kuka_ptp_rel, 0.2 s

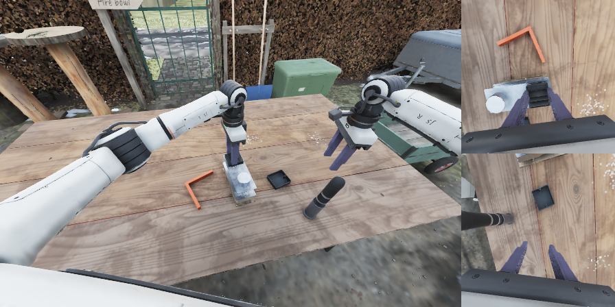R joints 80 39 -77 70 -100 93 -63, 570 -290 158, 0 0 -100, 100 5 0, 56. L joints 70 10 -65 63 -118 99 163, 561 72 126, 1 1 -100, 90 44 1, 49. Torso joints 381. Base. Head 9 47. Camera 149 12 589, 67 11 -73, 16 -99 0

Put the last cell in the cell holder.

L: PTP_REL {A1 -0.02, A2 0.09, A3 0.02, A4 0.10, A5 0.02, A6 0.02, A7 -0.01}
L: GRIP(64.1)
